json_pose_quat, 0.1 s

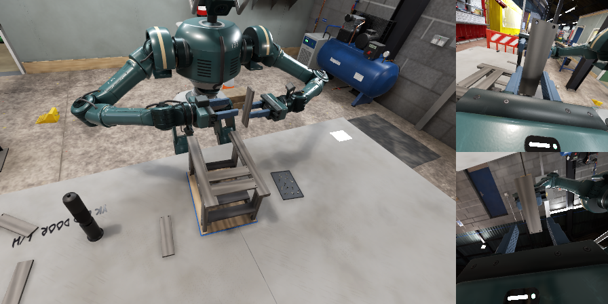R 385 -68 361, -1 100 0, -100 -1 0, 58. L 385 9 331, 1 -100 -1, -100 -1 0, 37. Base. Camera 918 -358 735, -63 36 -69, 41 91 10
{"right": {"position": [0.385, -0.068, 0.361], "rotation": [0.498, -0.503, 0.499, 0.501], "gripper": 0.058}, "left": {"position": [0.385, 0.009, 0.331], "rotation": [0.495, 0.505, -0.500, 0.499], "gripper": 0.037}, "base": [0.000, 0.000, 0.000]}

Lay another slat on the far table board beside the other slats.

{"right": {"position": [0.385, -0.062, 0.361], "gripper": 0.052}, "left": {"gripper": 0.031}}
